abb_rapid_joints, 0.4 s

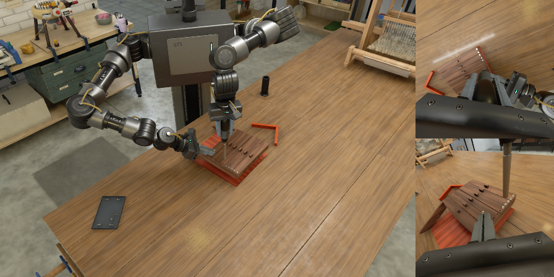R joints 77 34 -105 110 -15 4 -112, 463 11 116, 0 87 -50, 100 0 -1, 2. L joints 119 5 -111 93 -70 28 -3, 519 54 262, 0 0 -100, 0 -100 0, 35. Torso joints 693. Base. Camera 1377 -139 1008, -74 11 -66, 17 98 -3
T_ROB_R: MoveAbsJ [77.2,34.0,-105.3,109.8,-15.3,4.3,-112.5], vmax, fine, tool0;
T_ROB_R: g_MoveTo 1.6;
T_ROB_L: MoveAbsJ [119.4,5.2,-111.4,92.9,-70.1,28.4,-2.9], vmax, fine, tool0;
T_ROB_L: g_MoveTo 34.6;
Set_torso [692.9];
Set_base [0.0,0.0,0.0];

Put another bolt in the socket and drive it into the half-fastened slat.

T_ROB_R: MoveAbsJ [68.1,34.9,-99.7,93.4,-2.5,26.9,-118.2], vmax, fine, tool0;
T_ROB_R: g_MoveTo 0.0;
T_ROB_L: MoveAbsJ [123.7,-1.7,-113.8,83.9,-69.1,36.1,-4.9], vmax, fine, tool0;
T_ROB_L: g_MoveTo 24.6;
